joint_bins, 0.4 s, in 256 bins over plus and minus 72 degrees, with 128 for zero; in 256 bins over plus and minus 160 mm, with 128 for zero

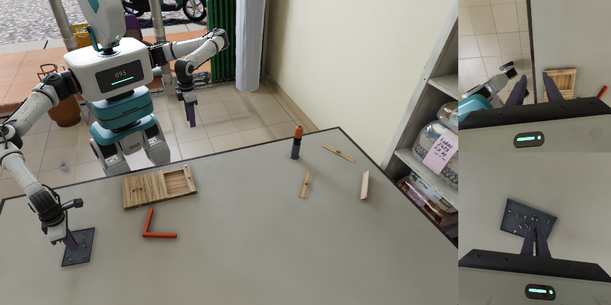R joints 80 54 -96 61 -88 75 113, 534 -463 800, 0 0 -100, 96 -28 0, 6. L joints 111 44 -100 114 -74 88 141, 400 171 993, 1 0 -100, 95 -31 0, 43. Torso joints 347. Base. Camera 1353 -382 1761, -58 47 -66, 64 77 -2

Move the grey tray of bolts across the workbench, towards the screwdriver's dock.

124 124 128 122 129 124 135 0 128 128 128 128 128 128 128 86 128 128 128 128
